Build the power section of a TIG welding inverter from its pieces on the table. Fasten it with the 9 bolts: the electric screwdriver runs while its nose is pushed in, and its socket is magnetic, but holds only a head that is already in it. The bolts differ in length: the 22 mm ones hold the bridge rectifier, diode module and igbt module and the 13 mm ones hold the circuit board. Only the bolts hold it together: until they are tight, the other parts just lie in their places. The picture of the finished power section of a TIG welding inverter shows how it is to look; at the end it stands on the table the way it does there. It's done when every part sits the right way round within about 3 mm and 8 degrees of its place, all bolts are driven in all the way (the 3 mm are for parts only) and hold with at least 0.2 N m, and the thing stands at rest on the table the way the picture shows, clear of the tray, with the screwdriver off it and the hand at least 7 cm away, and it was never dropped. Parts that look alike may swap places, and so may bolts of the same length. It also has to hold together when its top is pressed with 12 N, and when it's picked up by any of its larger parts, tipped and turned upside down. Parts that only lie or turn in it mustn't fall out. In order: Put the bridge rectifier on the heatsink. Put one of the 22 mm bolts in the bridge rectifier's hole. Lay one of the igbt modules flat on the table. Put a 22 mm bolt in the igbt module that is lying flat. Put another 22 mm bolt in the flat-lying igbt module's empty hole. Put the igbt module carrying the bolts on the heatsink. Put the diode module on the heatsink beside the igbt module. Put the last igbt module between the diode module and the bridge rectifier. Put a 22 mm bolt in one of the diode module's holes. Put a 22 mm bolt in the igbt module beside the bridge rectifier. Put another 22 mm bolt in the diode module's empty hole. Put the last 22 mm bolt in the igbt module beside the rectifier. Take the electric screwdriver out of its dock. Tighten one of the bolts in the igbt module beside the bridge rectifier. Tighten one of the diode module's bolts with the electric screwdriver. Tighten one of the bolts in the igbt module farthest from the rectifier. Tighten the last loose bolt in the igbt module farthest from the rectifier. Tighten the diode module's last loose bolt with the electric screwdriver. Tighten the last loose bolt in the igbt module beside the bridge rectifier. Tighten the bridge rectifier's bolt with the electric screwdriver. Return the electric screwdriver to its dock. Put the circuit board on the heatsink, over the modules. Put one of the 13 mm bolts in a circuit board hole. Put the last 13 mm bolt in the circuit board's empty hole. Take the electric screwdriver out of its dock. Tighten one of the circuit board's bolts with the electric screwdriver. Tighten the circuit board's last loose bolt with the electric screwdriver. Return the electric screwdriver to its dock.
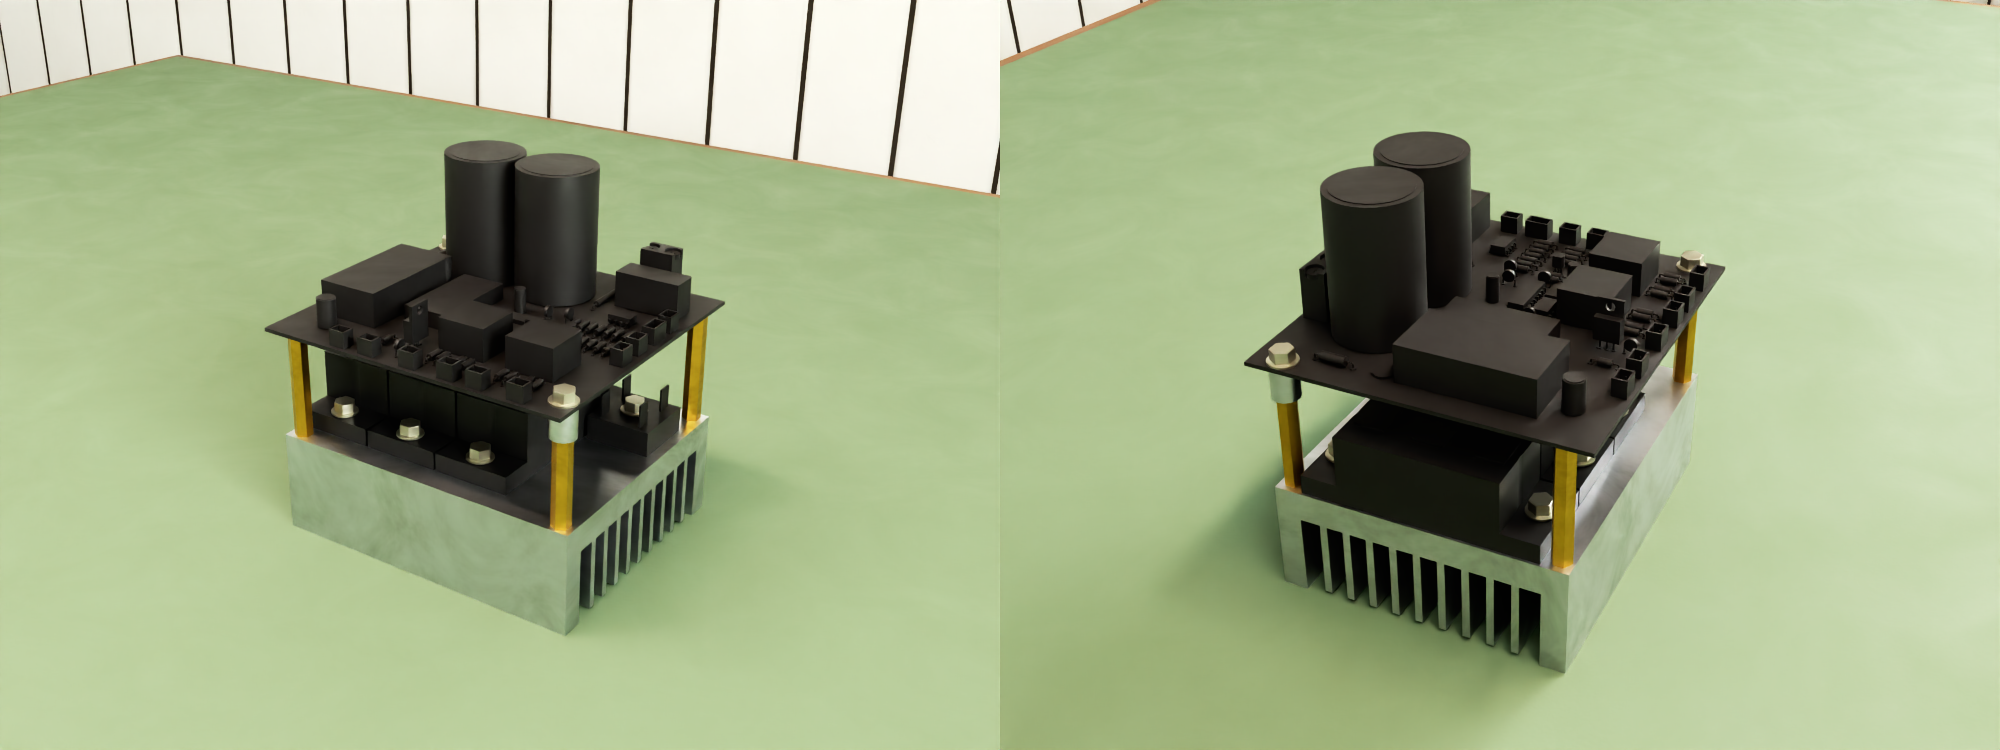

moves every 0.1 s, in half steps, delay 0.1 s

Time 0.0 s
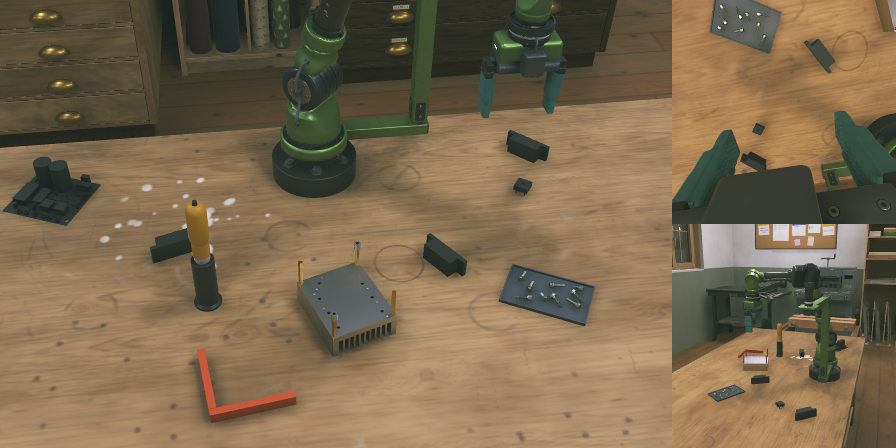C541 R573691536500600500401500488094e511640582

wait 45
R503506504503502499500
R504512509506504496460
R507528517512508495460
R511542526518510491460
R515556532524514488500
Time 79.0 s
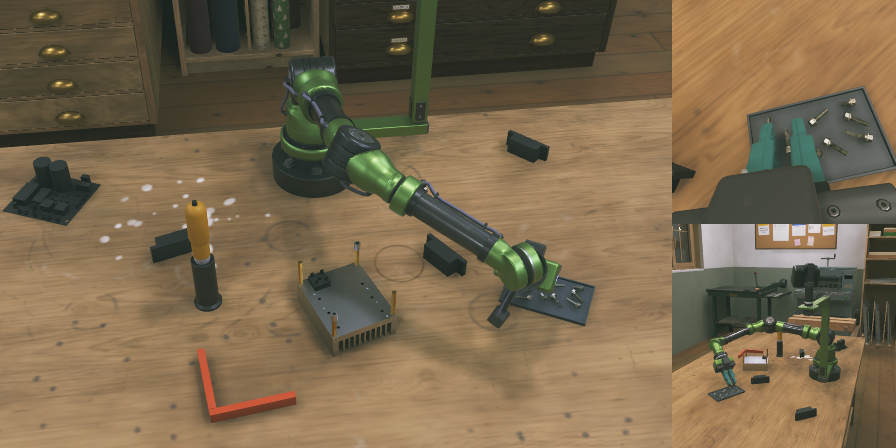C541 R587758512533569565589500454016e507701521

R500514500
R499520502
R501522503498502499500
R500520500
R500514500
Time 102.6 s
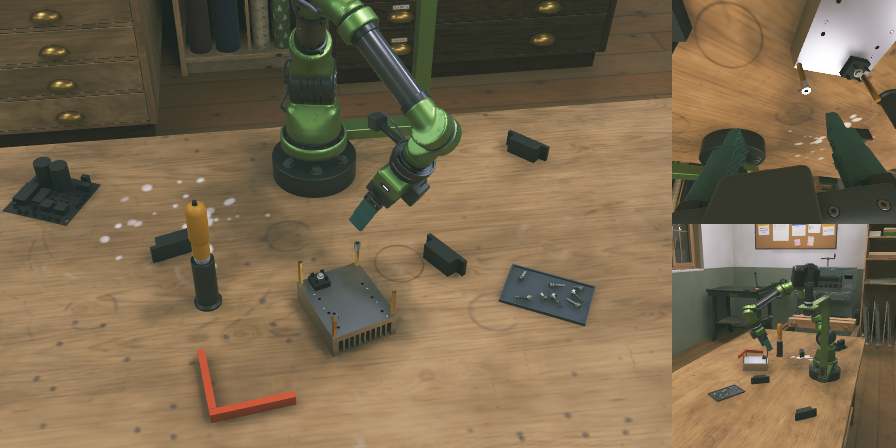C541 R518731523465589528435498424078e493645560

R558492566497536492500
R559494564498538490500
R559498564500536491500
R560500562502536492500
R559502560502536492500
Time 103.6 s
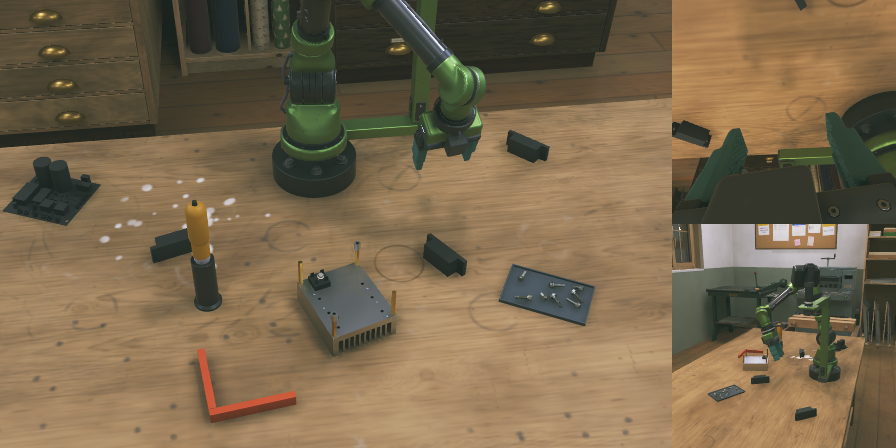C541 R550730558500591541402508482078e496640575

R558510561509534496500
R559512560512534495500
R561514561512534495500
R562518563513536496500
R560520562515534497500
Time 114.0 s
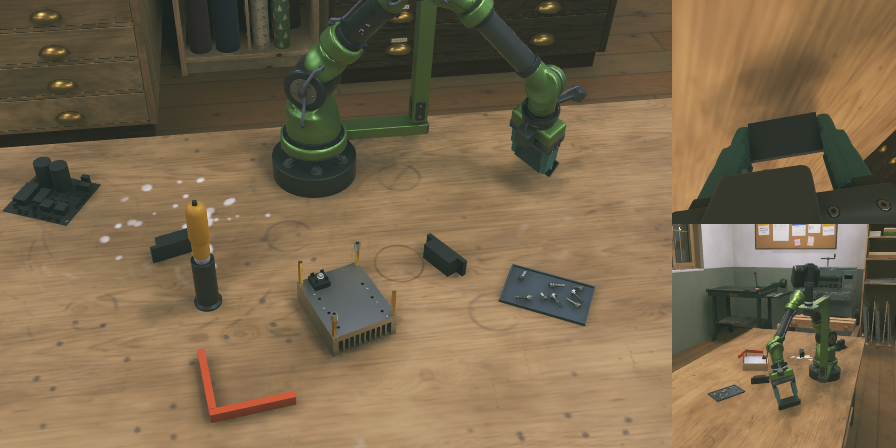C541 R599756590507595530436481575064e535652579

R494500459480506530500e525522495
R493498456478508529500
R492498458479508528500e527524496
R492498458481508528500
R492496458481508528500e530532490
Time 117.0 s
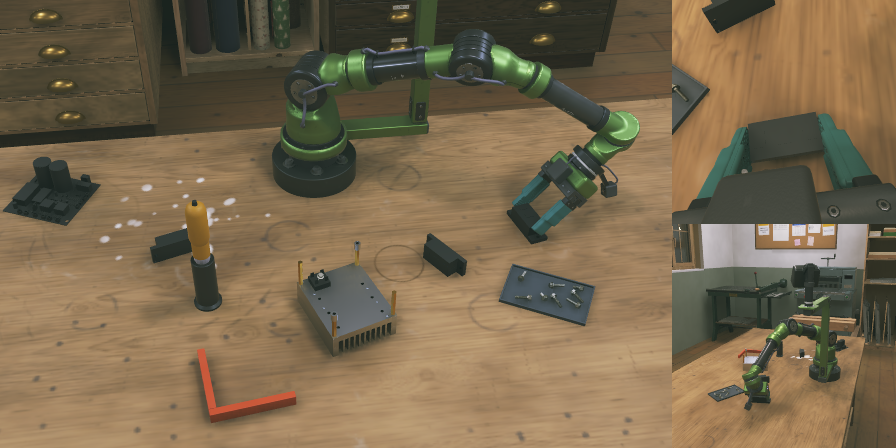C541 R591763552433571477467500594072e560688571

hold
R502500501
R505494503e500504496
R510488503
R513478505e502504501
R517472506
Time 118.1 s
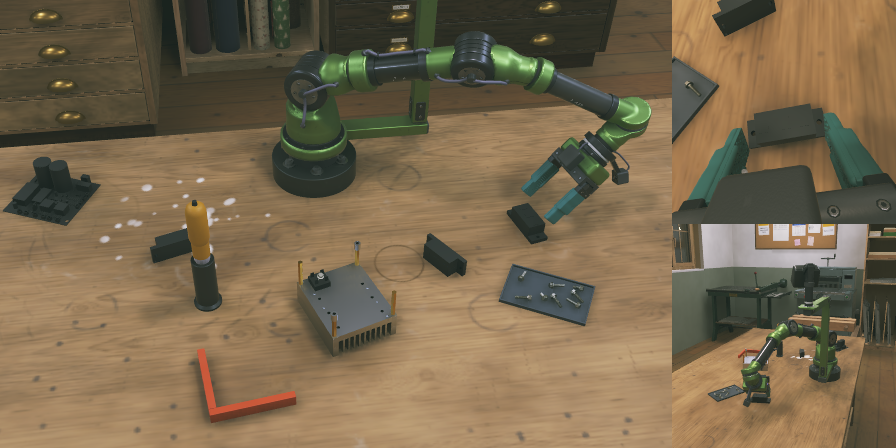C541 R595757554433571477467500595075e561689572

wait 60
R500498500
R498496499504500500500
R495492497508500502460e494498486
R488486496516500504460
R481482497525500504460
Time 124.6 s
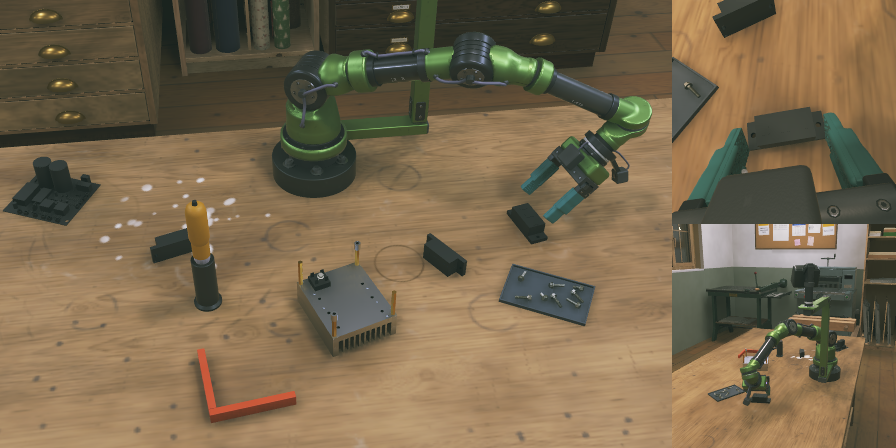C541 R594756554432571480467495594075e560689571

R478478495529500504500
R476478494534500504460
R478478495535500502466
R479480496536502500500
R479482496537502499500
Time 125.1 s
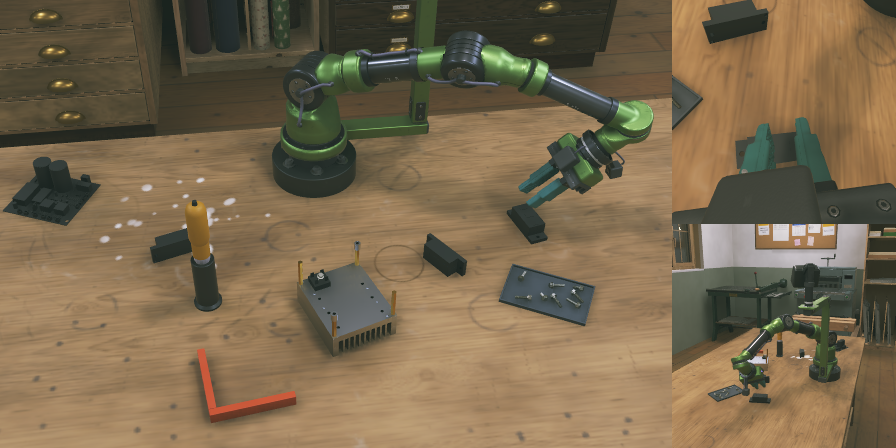C541 R589750553431572502467467588018e556685564

R480486494535502498500
R482490495534502495500
R484492496536502491500
R486494497534502491500
R488494496533502488500
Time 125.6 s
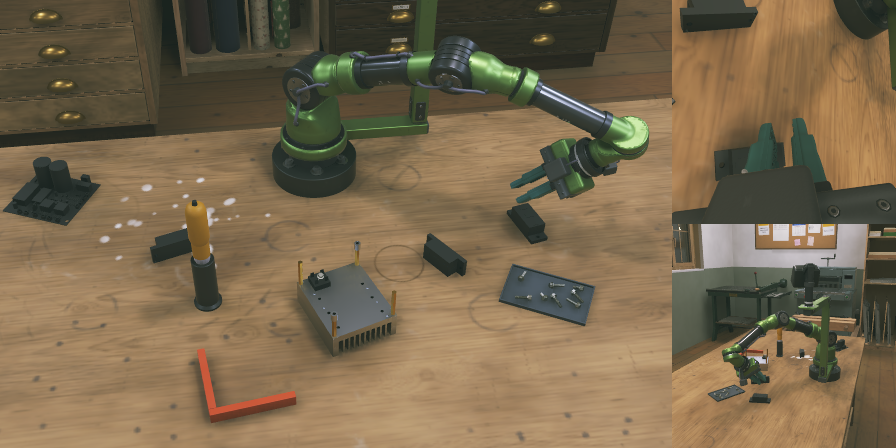C541 R584746551435571527466441573018e550683557

R491496495532504485500e473506461
R494498495531504484500
R494500495530504482500
R495498493530504482500
R497498492529506479500
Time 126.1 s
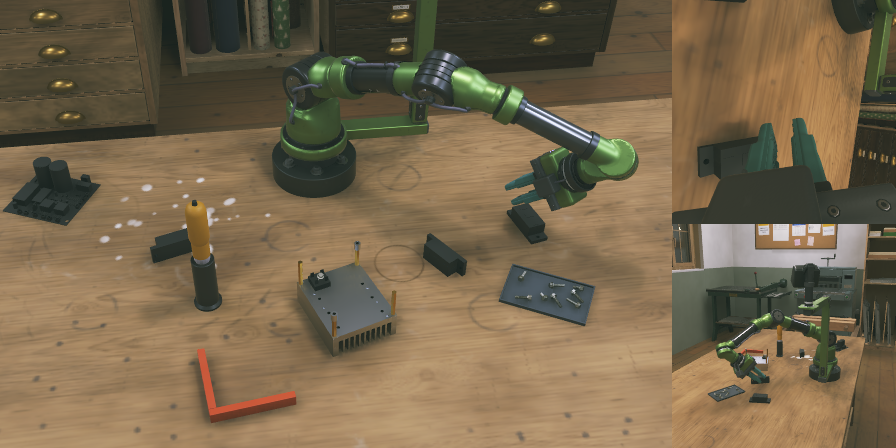C541 R582746550446568550458427555018e543683547

R500498491525506477500
R500498487524506474500
R499498484524506472500
R502496483522508471500
R505496482519508472500
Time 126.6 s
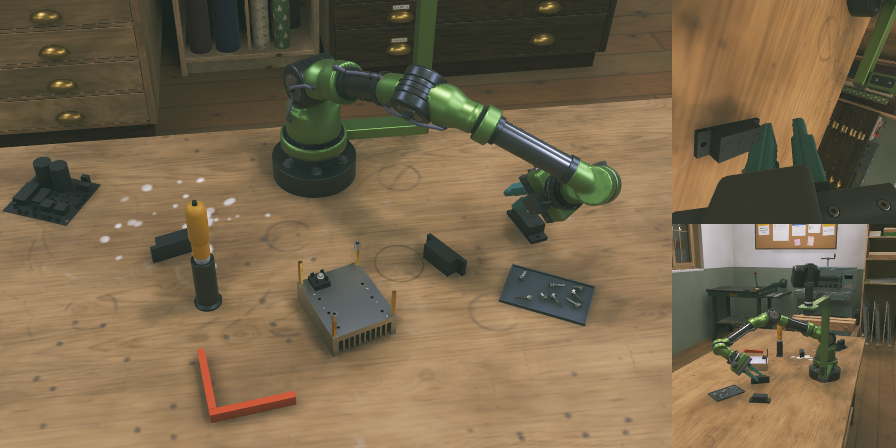C541 R582745547466564568443428540018e534685538

R506498480517508471500e462514469
R505498478516508470500
R507498474514508469500
R507500472509510469500
R506500471507510468500
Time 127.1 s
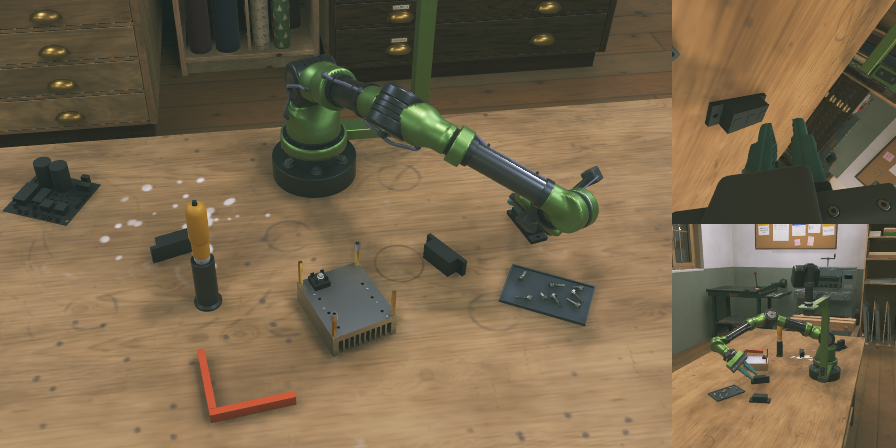C541 R583744541489560580427441534018e525688531

R504502471507510468500
R504506466506510467500
R505508464504510466500
R505512464499510466500
R504514462499512468500
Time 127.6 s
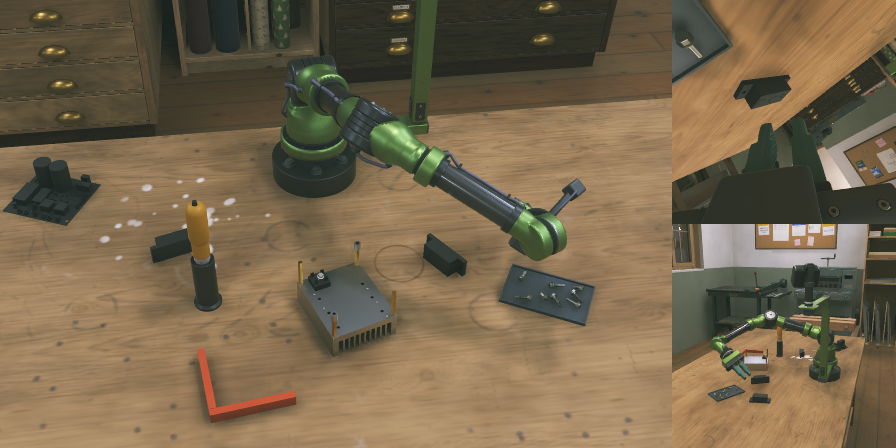C541 R585746532515555582415464539018e514691525

R502518456497512467500e455530482
R500522455495512466500
R499526459493512470500
R499528463493510474500
R500532473495508479500
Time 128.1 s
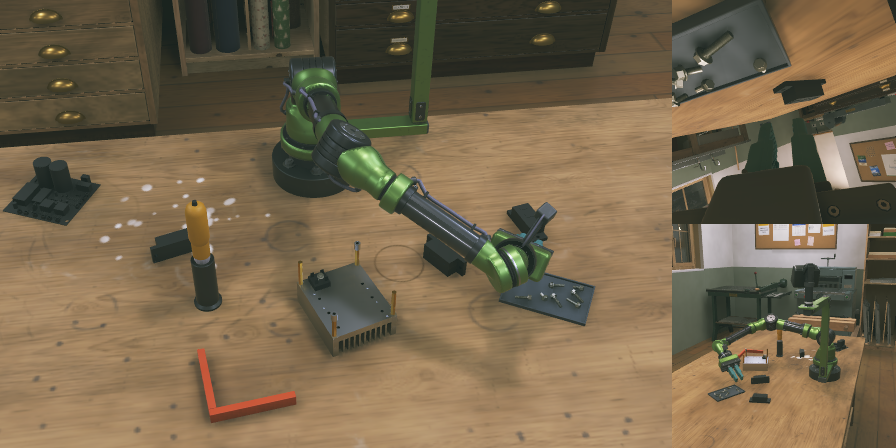C541 R585751521540550577414492550018e503699521

R500534482497506487500
R500526491498502495500
R498516495
hold
hold
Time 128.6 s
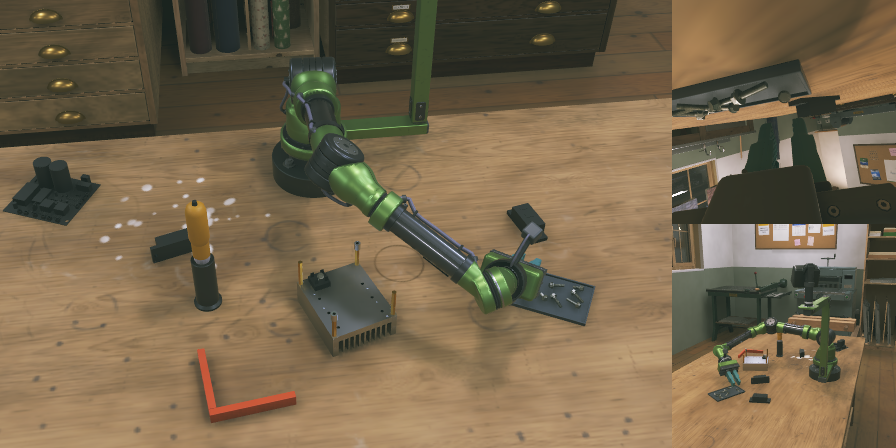C541 R585758517546548575415500552018e501704519

hold
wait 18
R499504502
R499506502
R496512503
R495518504
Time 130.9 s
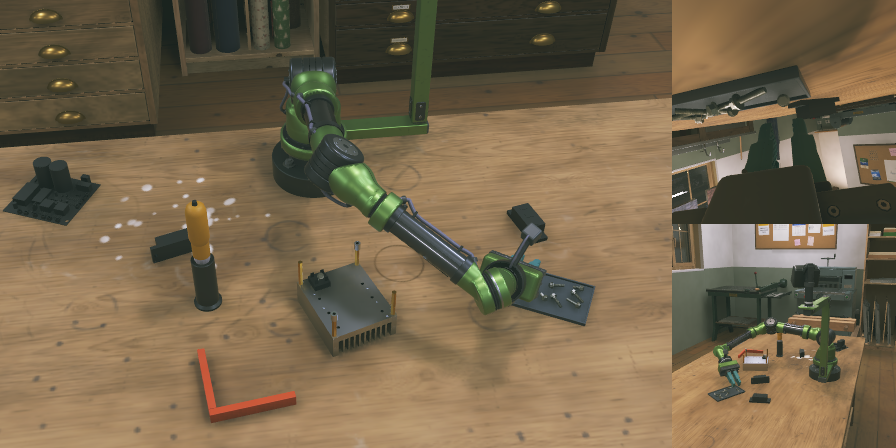C541 R585759517546548575415500552018e500705519

R496522503502498501500
R499522502
R500516500
R500510500
hold
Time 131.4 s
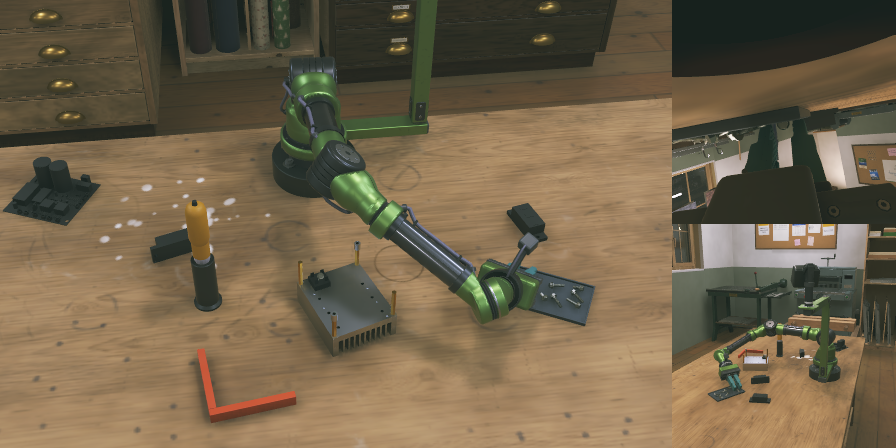C541 R584764518545547576414499551018e501708519

hold
R500500500500500500482
hold
hold
hold
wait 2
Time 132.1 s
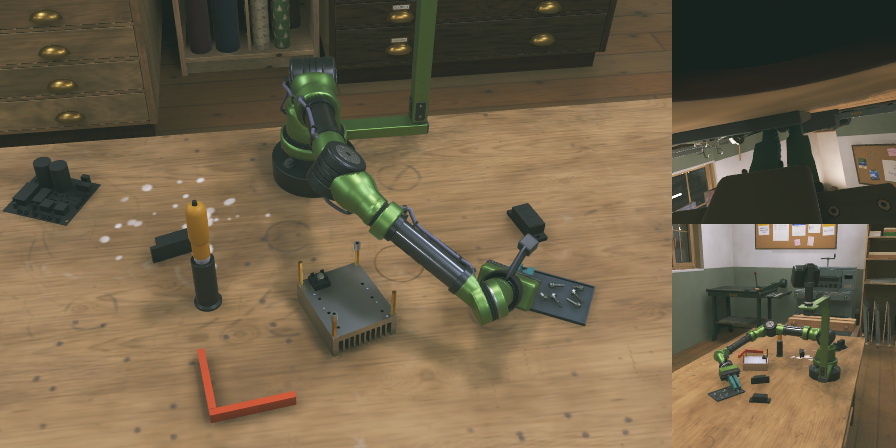C541 R584764518545547576414499551011e501708519

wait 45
R500494500
R499484502497500501500
R501468507494500499500
R504456513489498499500
R507448522482496500500e480446508
R508444529476494499500
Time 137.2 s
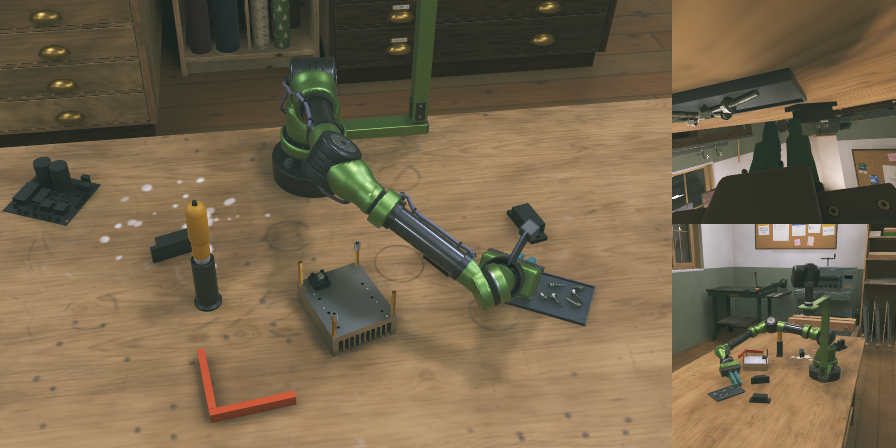C541 R585758520545551574414502551011e499702519

R509448534470492498500
R513454536468490497500
R512462538467490499500
R511468535464490500500
R509476534466488501500
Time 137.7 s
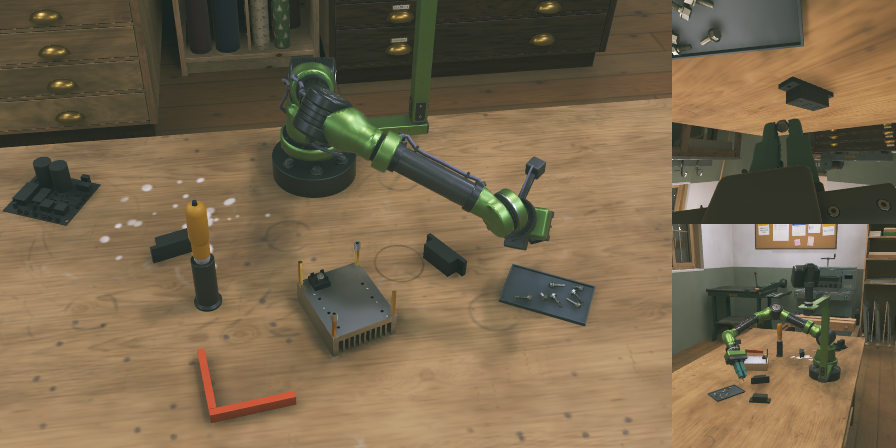C541 R587745529541569560411517542011e496683525

R508482533469488500500
R507488535468488501500
R506492537467486503500
R504494536467486503500e513454536
R505496534467486503500
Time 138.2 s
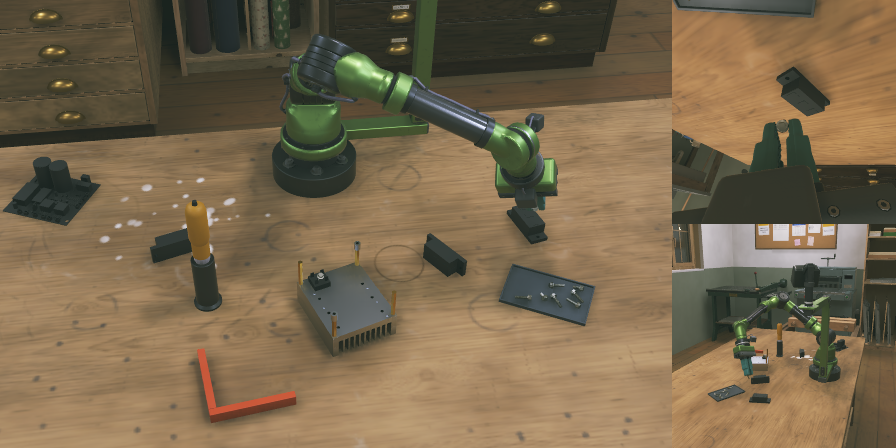C541 R589741538534585539407526524011e498667535

R502498535467486503500
R502498535468484506500
R501500534468484506500
R499504533469484509500
R498508535469486509500
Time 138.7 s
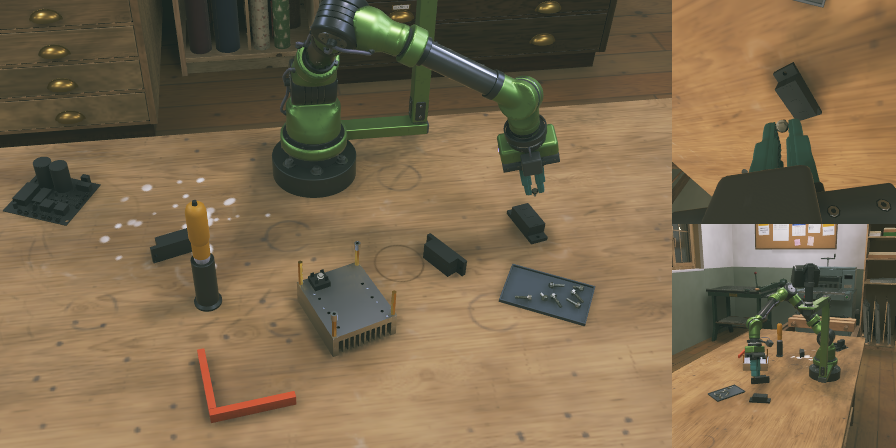C541 R590740548527595515404527502011e503655547

R496512534470486510500
R497518532470484510500
R497524532469484511500
R497532532469484511500
R495538531471484512500
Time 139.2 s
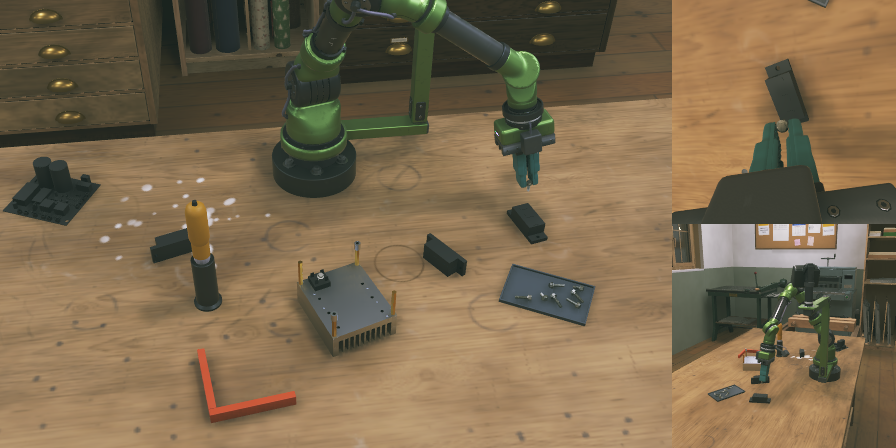C541 R589744557517598490403515481011e512648560

R494546529474486511500e549510518
R494550524478488511500
R495548518485492508500
R497542510491496504500
R498530504496498503500
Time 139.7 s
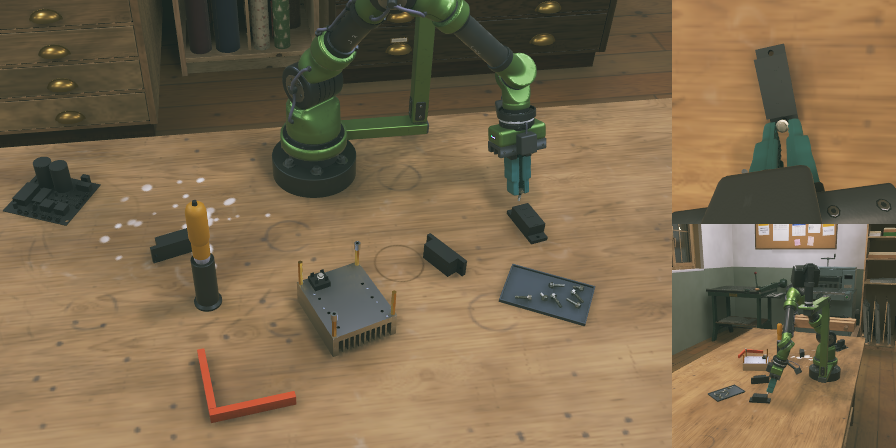C541 R588757563510595470405500468011e525651566

R499518502
R502508501
hold
R500500500
hold
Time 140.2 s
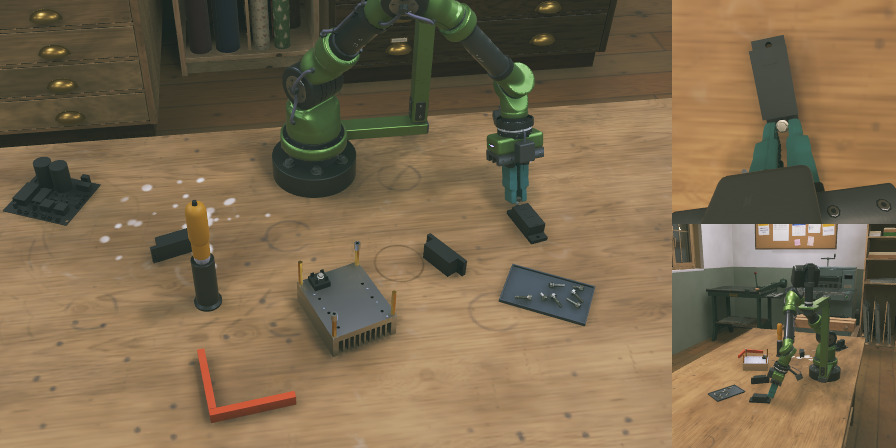C541 R588761564509594468406498467011e529653565

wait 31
R502502501500500496500
R502504501501500489500
R501508498503500490500
R500508500503500495500
R499510502
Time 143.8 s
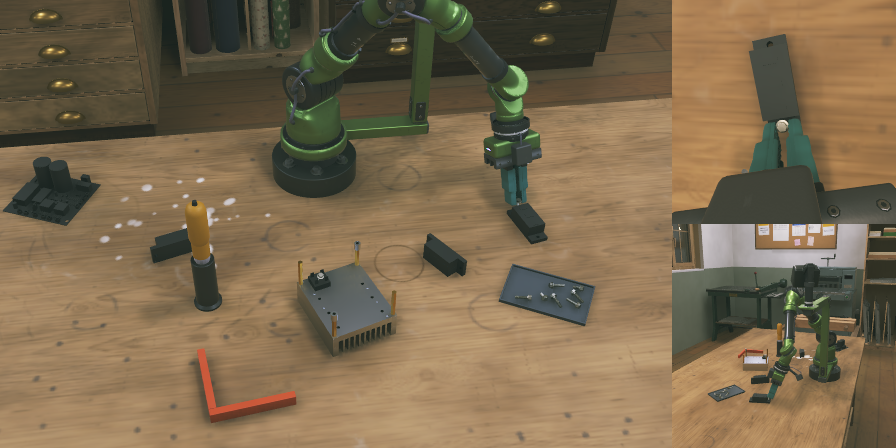C541 R588763564515594470406504467011e528653565

R502508501
R502506501
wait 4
R500500500500500500515
R501500498500500500505
hold
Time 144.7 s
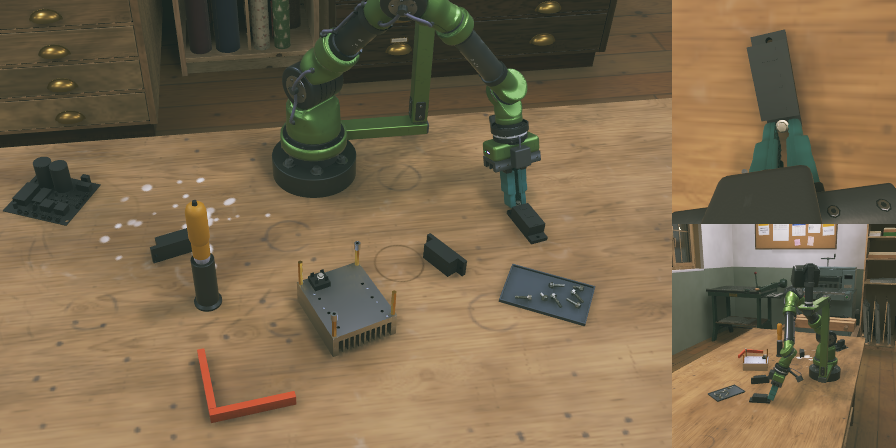C541 R588764564515594470406505467011e529654565

R500500500
hold
hold
hold
R500496500
R499492502
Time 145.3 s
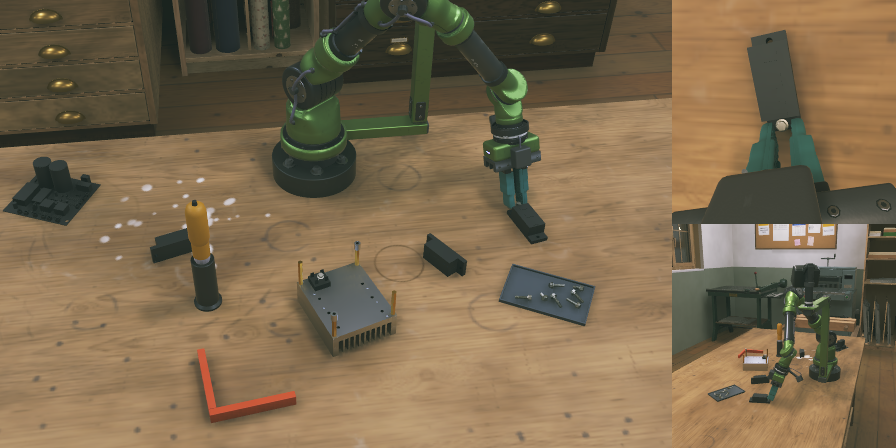C541 R588764564515594470406504467016e528653565

R499484502
R499476502
R498466504
R497460505
R497466505
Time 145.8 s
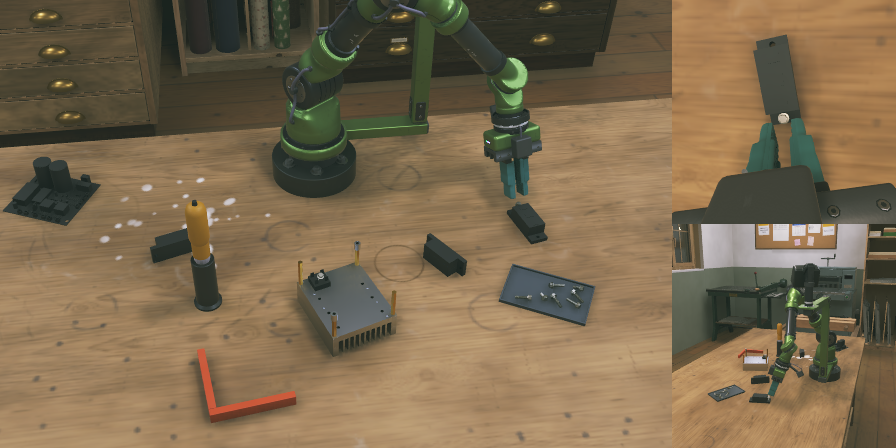C541 R588757565515594470406505467016e525651567

R499478506
R498490504
R500496500
hold
hold
hold
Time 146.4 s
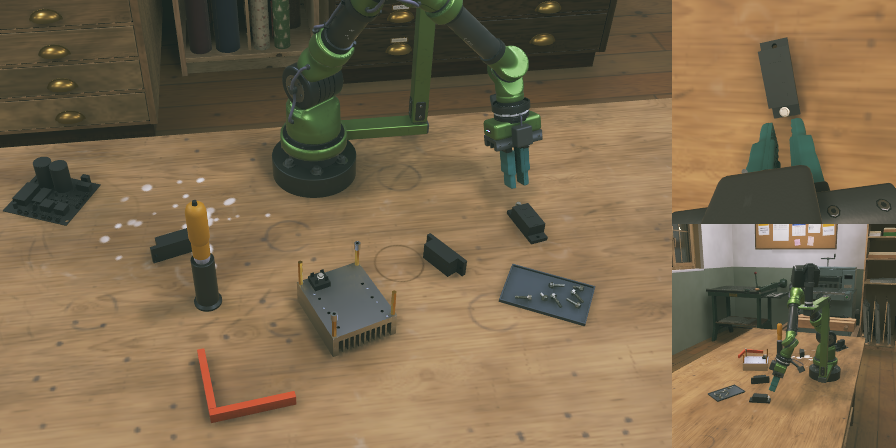C541 R587753566515594470406505467016e522648569

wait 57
R498500495502504501500
R497502487504512500500
R497504480506520501500
R496504473508526502500
R496502469509530500500e499510475
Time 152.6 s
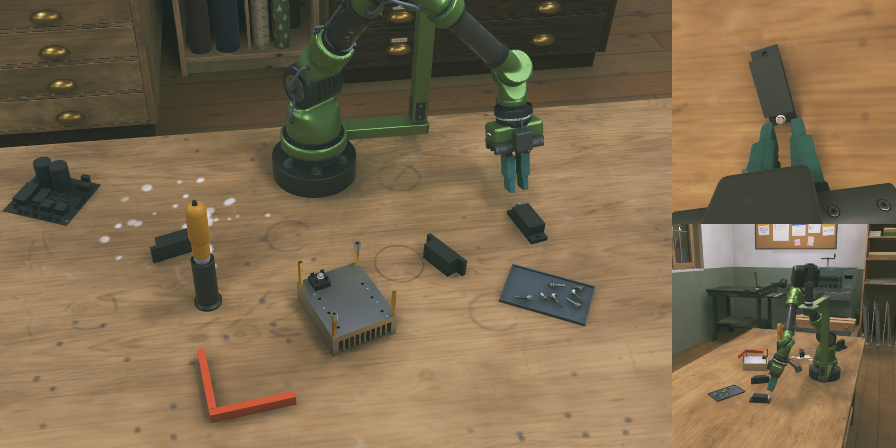C541 R587754563511595472403505478016e522649567

R495500466509534500500
R497500467510534503500
R497502467509534505500
R496500464507534504500
R496500464505534503500
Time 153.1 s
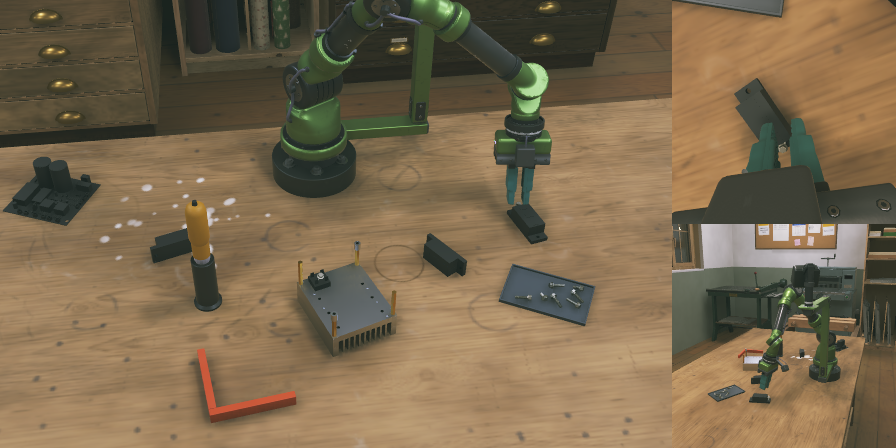C541 R586754554501598478401503510016e522652561

R498500465504534505500
R498500465506536505500
R497500467506534505500
R497502467504534506500
R499502468502534505500
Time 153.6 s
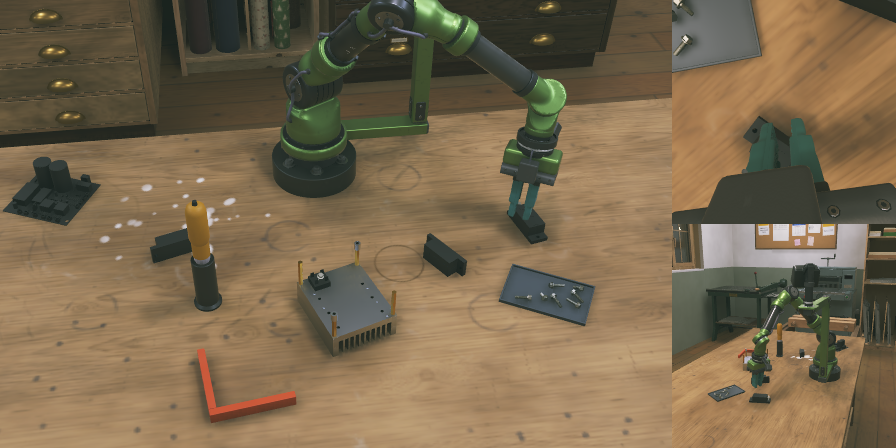C541 R585754543489598485410497544016e525656557

R497500467502534505500
R495500466501534507500
R496500464501534507500
R496502464501536507500
R496500464498536508500e515524483
